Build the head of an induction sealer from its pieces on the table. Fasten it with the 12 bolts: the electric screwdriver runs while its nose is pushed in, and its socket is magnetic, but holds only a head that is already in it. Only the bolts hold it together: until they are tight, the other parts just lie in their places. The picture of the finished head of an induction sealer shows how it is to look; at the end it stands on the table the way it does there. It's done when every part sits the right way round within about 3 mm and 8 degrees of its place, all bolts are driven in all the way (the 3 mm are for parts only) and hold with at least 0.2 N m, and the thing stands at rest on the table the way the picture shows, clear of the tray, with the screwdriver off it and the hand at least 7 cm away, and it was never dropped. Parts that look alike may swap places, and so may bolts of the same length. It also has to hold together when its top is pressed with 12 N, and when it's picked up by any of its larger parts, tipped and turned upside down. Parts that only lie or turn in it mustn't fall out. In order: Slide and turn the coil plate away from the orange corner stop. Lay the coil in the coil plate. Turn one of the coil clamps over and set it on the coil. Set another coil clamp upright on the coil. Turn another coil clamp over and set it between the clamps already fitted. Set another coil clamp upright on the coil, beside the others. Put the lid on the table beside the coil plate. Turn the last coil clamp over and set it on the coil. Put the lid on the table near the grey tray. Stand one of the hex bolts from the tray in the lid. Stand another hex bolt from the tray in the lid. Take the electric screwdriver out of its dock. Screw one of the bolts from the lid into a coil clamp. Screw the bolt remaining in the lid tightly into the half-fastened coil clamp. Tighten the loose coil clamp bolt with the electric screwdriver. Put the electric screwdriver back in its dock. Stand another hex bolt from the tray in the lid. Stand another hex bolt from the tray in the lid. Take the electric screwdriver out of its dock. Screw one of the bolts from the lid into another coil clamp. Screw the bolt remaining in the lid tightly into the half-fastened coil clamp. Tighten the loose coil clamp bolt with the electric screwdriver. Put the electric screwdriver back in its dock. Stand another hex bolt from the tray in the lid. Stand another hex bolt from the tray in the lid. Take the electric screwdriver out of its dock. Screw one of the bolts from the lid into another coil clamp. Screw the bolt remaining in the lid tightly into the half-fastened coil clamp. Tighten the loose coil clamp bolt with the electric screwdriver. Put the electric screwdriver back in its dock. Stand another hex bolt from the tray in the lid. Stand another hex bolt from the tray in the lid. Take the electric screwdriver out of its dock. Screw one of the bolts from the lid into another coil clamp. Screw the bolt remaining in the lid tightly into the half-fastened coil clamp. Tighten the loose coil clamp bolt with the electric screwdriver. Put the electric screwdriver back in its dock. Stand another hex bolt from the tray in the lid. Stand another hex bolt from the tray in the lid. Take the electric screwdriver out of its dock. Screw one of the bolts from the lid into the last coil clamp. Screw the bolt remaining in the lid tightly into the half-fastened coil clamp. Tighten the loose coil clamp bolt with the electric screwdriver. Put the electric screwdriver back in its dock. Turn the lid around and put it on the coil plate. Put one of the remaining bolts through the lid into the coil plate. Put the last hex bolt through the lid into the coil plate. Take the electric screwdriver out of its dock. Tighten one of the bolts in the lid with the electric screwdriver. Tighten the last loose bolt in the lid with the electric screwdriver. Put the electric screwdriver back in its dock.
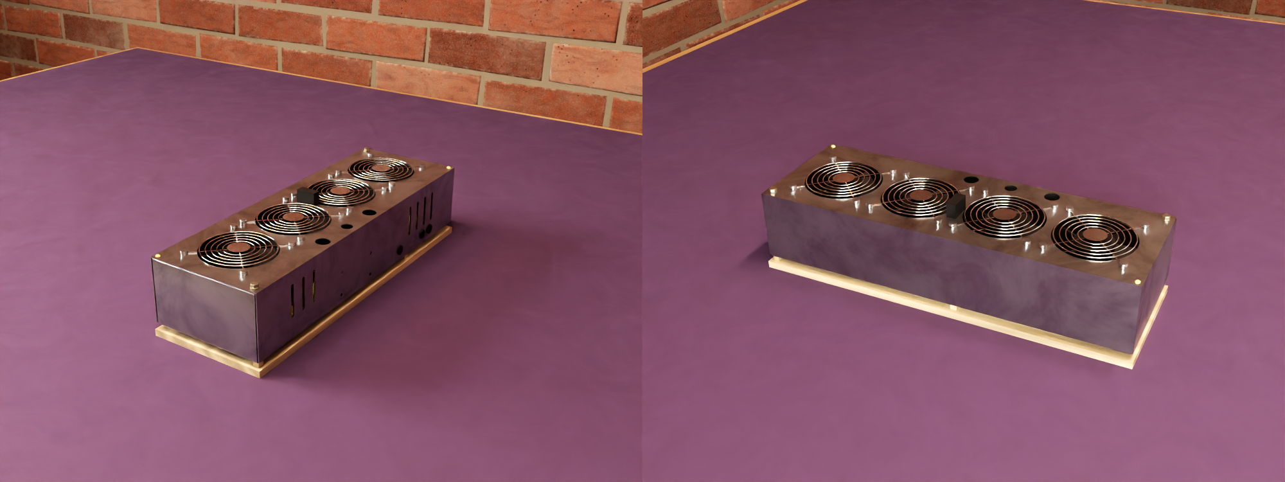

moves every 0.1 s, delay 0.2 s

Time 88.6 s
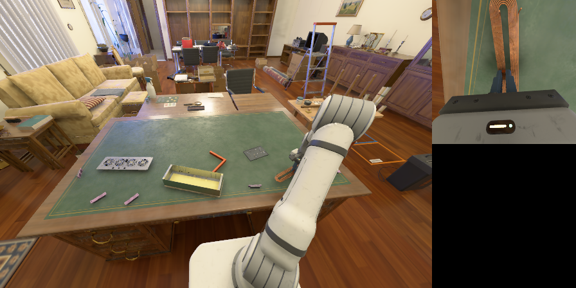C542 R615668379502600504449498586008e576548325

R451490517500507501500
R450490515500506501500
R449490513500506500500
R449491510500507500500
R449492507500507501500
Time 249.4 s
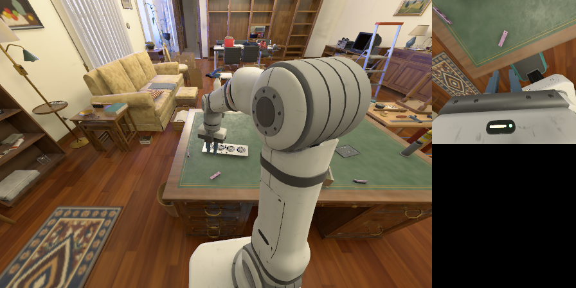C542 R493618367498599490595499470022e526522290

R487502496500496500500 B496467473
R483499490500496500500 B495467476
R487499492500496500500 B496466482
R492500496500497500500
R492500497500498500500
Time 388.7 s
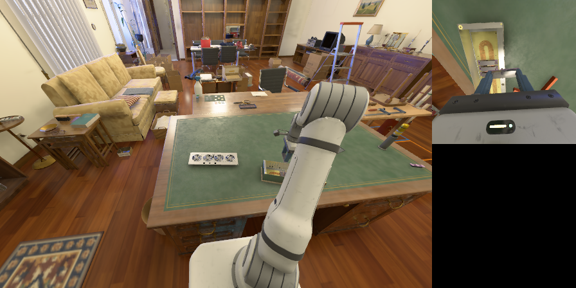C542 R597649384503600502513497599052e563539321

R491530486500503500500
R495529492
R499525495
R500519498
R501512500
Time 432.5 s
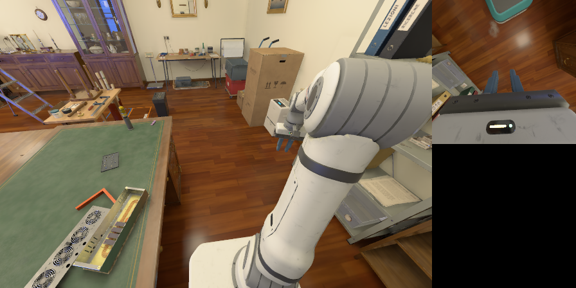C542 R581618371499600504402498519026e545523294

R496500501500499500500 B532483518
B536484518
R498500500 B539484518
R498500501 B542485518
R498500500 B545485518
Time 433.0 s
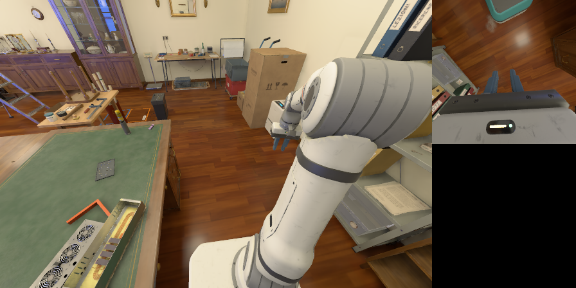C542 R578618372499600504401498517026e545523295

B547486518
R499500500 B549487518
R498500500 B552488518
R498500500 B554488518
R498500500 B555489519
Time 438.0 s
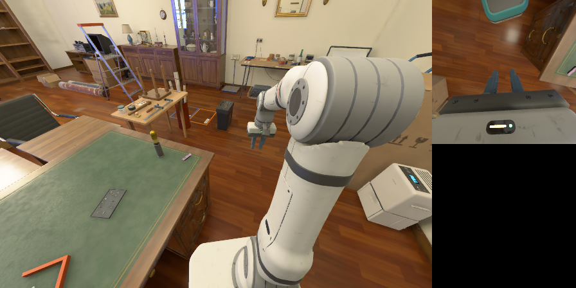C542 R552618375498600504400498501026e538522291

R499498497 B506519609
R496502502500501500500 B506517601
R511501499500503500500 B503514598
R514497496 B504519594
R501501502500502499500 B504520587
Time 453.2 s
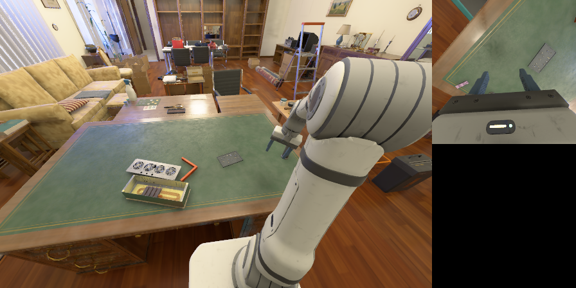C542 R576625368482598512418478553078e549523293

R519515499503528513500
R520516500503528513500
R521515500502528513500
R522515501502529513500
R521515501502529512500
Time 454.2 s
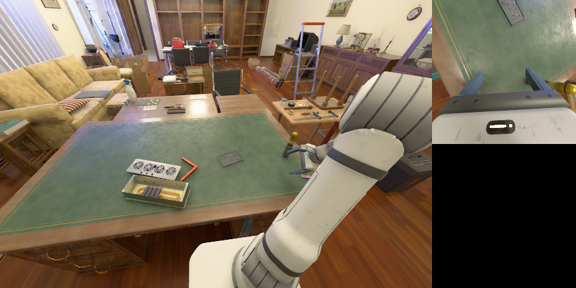C542 R596642367469581550523455587096e568530297

R525518499501529512500
R526519500501528512500
R527520500501528512500
R527520499500529512500
R528519498500529512500
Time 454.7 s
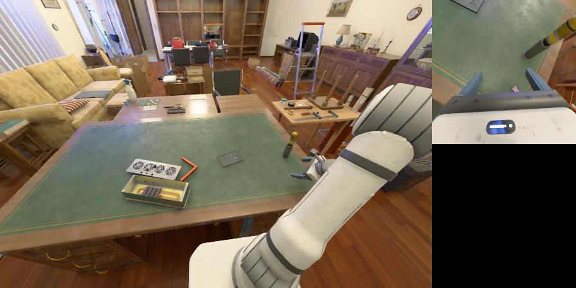C542 R607651368481575564569464563096e577534299

R529519498500529512500
R530519498501529512500
R527517497501527511500
R523515497500524509500
R519512497500519507500
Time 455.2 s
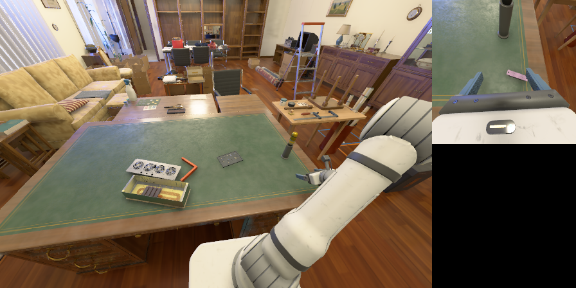C542 R623662368502572570599487511096e588541302

R514508498500513505500
R508505499500507503500
R503502500
hold
hold
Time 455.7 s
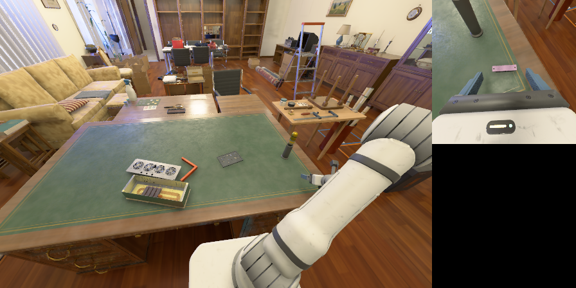C542 R631667368512573568599498485096e591544304

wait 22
R500500500500500500494
R500504502
R500509505500501500494
R501514509
R501517512
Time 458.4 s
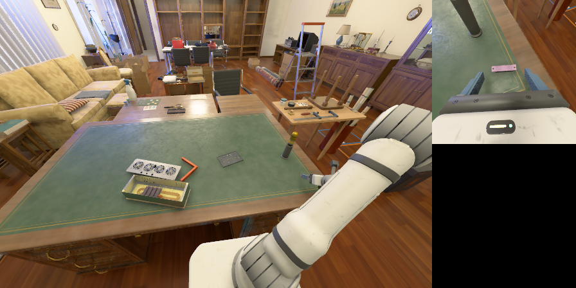C542 R631667368512573568599497485090e591545304

R501516512
R501513510
R501508507500501500503
R500504504
R500501502
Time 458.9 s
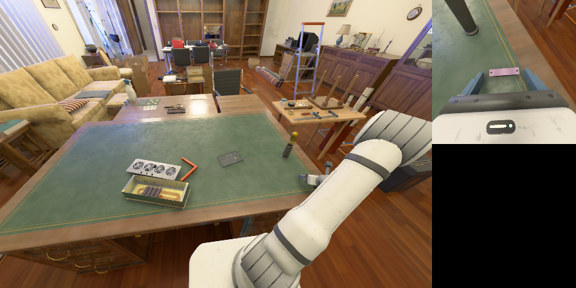C542 R631676374513573568599497484090e595551311

R500501500500500500496
hold
R500500500500500500494
R500499500500500500494
hold
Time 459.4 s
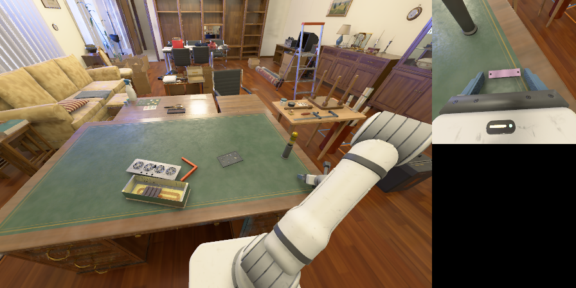C542 R631676375513573567599498484087e595552311

R500500500500500500494
hold
R500500500500500500494
hold
R500500500500500500494
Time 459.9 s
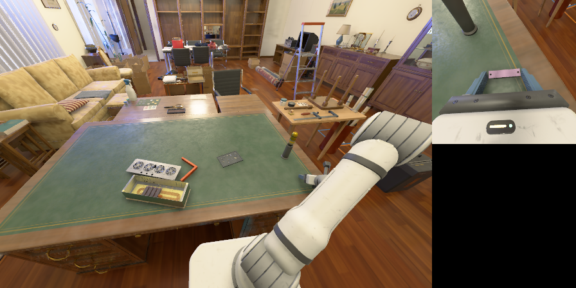C542 R631676375513573567599498484072e595552311

hold
hold
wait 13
R500497500
R500494500
R497489503501498500500
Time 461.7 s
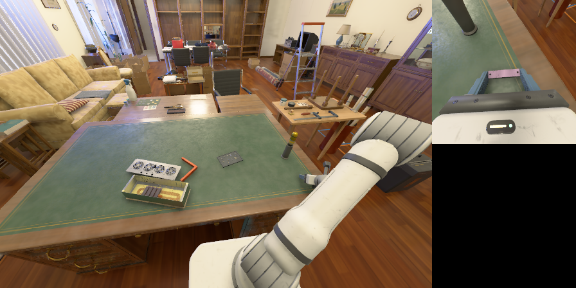C542 R631676375513573567599498484070e595552311

R491484507502497502500
R482482514502495504500
R473482520503492506500
R465485524503489509500
R458490526502486511500
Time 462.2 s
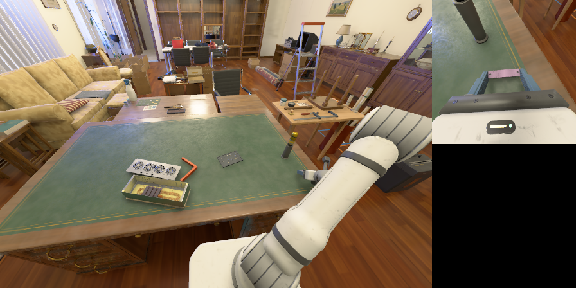C542 R626669379506571570599502490070e592548310

R453494526500485512500
R450496524499485512500
R449497521497484512500
R449499519494483512500
R448500516492482510500
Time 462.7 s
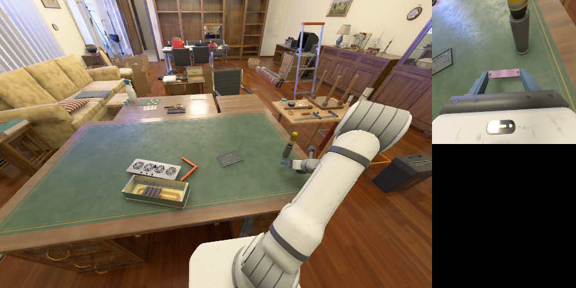C542 R602664392474569568596522515070e586548316

R447499513491482509500
R447500510489482508500
R448501508487482506500
R448502506486482504500
R448502503485482501500
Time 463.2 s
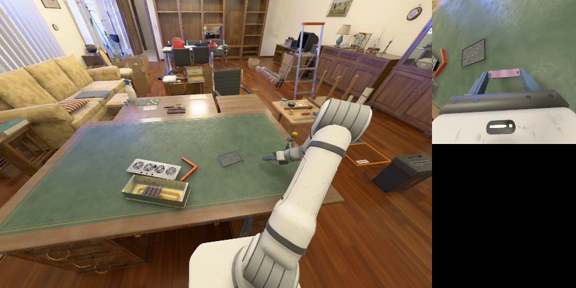C542 R572663400441572537580544541070e576552330

R448502501484482498500
R448502499483482496500
R450502497483482493500
R452502495483482490500
R453501492483482487500
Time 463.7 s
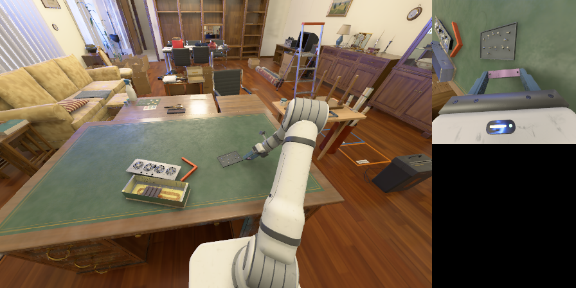C542 R544664400440580493567555550070e560556341

R454502490484483484500
R456501489486484481500
R457501489487484478500
R458501489489485476500
R459501488492485475500
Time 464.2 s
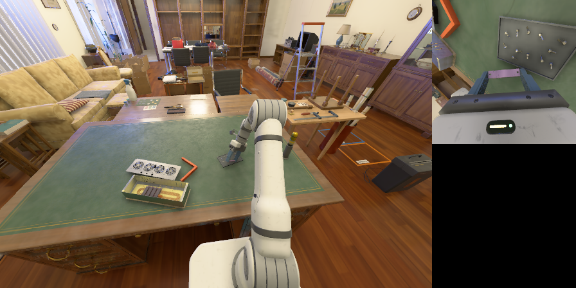C542 R521665396471586457567550555070e541560348

R461502486494486474500
R463503486496487473500
R467506487499487473500
R471507488501488475500
R476510489502490479500
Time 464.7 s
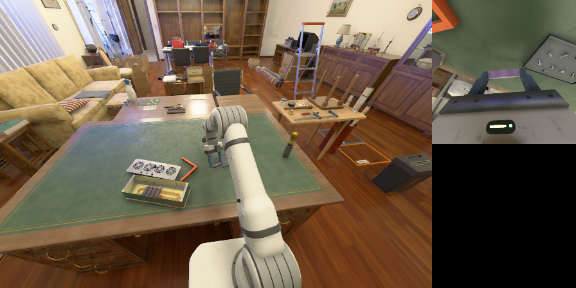C542 R497668387531579447568520570070e507568349

R482513491502492484500
R489513495501495491500
R495511497500498496500
R499508499
R500505500500500500518
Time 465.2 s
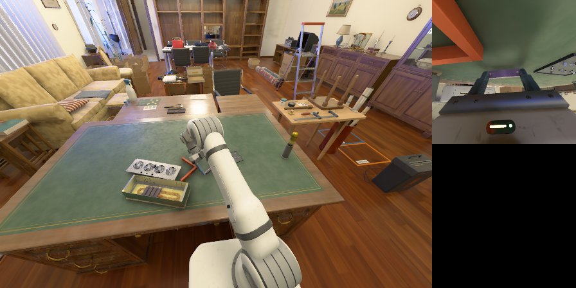C542 R488675383556569454562501578070e493577347

R501502500
hold
hold
hold
hold
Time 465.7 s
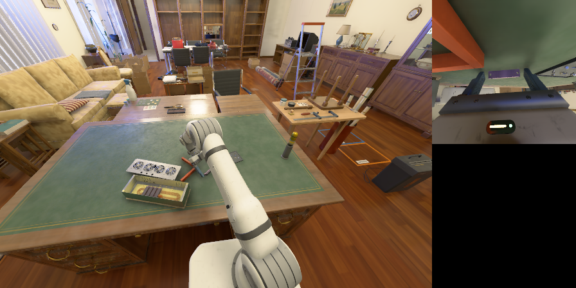C542 R488677383557569454562501579088e493577348

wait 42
R499498500
R498495501
R496491503500500501500
R494488504499500503500
R493484503497501508500
R494481501495502513494
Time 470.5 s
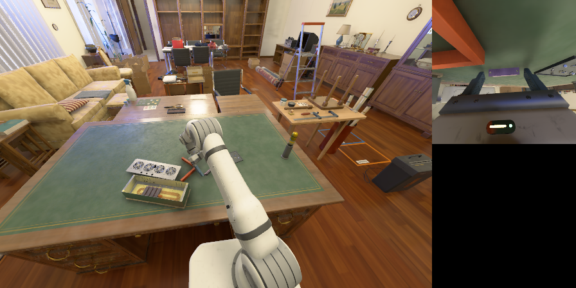C542 R487674384556569454562502579088e493576347

R497481498493503519500
R499483495492503525500
R499485493493504529500
R498487493494504531494
R498489494495504532500
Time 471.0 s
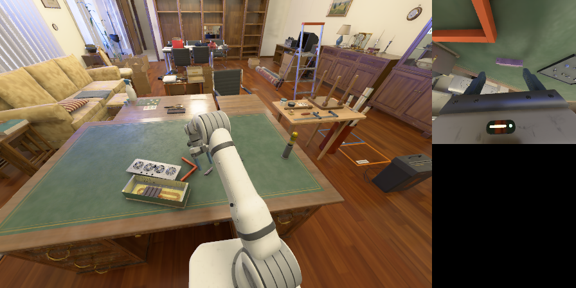C542 R485663384529578444559532574082e504566346

R499491495497505532494
R499491495500507531500
R498491495502508531497
R498492496504509531500
R500494497506510530500
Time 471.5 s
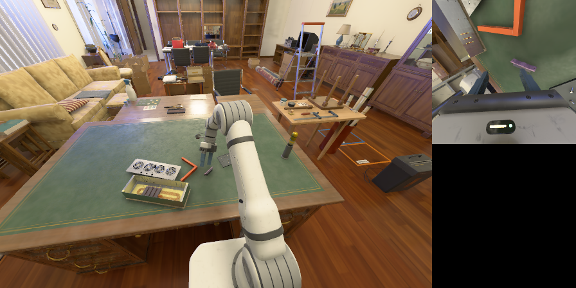C542 R486657381476577440536564568067e520558345

R501496498508512528500
R501496498510515526500
R501496499513517524500
R502497500515518521500
R504498501516518516500
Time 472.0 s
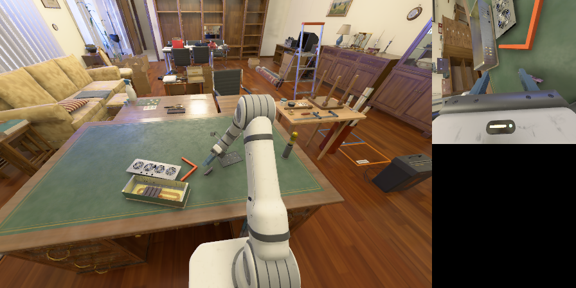C542 R487654379428559462517567572067e533553342

R506500501517519511500
R507501501518520507500
R507504501518519503500
R508508501518518497500
R509511500517516493500
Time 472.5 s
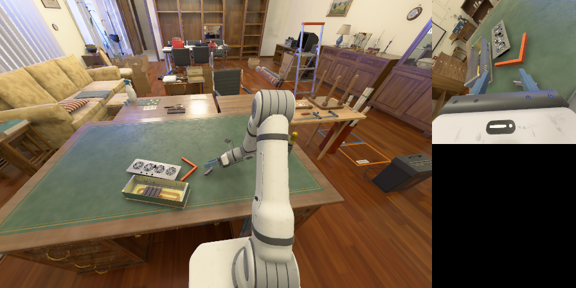C542 R490655379411545508531546583067e540548338

R510515499515514489500
R510519500514512486500
R510521498512510485500
R510521497509507485500
R508517497506505487500
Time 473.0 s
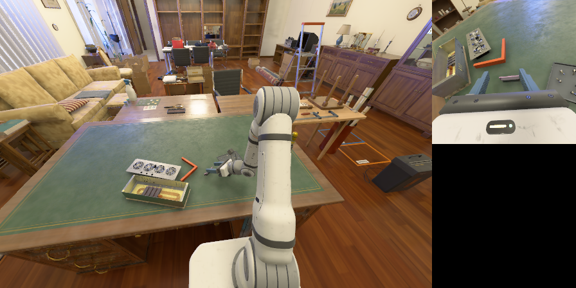C542 R494663378424550542556517581067e539546335

R505512497503503491500
R503507497501501495500
hold
hold
hold
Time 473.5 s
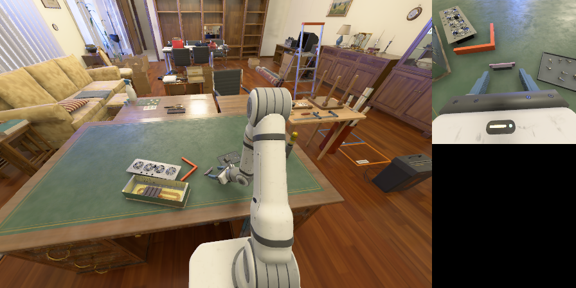C542 R498671376439559553564497577067e535547337

hold
hold
hold
hold
hold
R500500500
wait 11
R499500500
R496502501
R493505503
R490508506
R489509507501501500500
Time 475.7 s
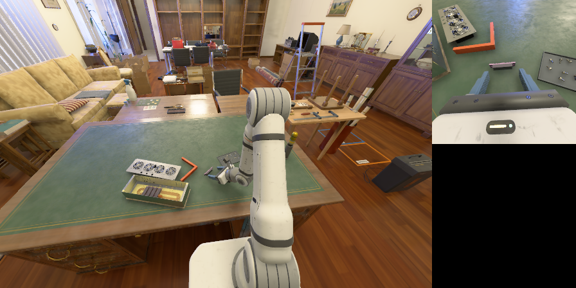C542 R497672377439559553564497577067e534547337

R490508506
R492506505500500500500
R495503504
R498502502
hold
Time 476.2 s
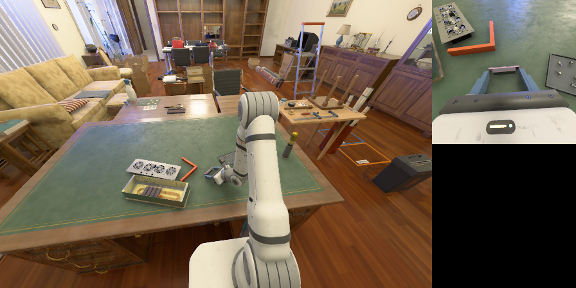C542 R492676380439559554564497576067e530551341

hold
R500501500500500500494
hold
R500501500500500500494
R500501501500500500494
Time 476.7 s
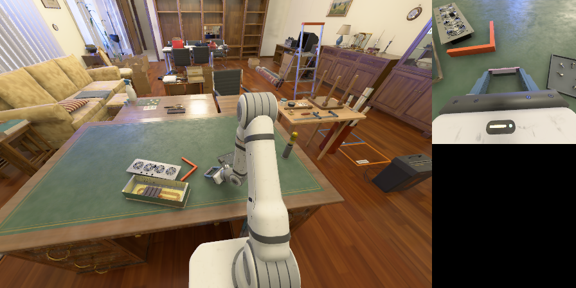C542 R491676380439559553564497577061e530552341

hold
R500501501500501499494
hold
R500501501500500500494
hold
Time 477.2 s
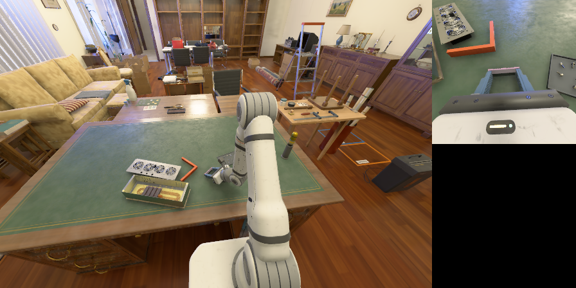C542 R491676380439559554565497576052e529552341

R500501501500500500494
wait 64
R500500500
R500498500
R500494500
R499488499
R498483498501498499500
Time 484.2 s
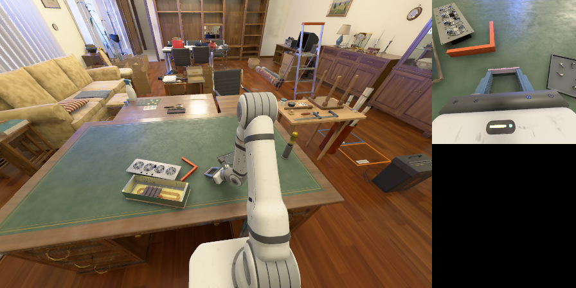C542 R491676380439559553564497576052e530552341

R495478497503496498500
R492473495504494498500
R488470492505491497500
R485470490506489496500
R482473487507487495500
